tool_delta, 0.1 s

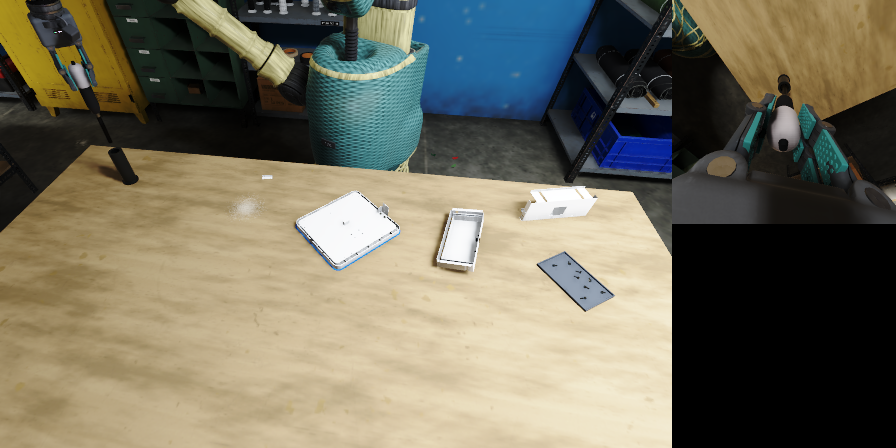R -642 413 887, -6 100 2, -80 -4 -60, 33. Base. Camera 750, 0 73 68, 100 1 0

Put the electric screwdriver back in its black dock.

R488508508505505499468 B500500500
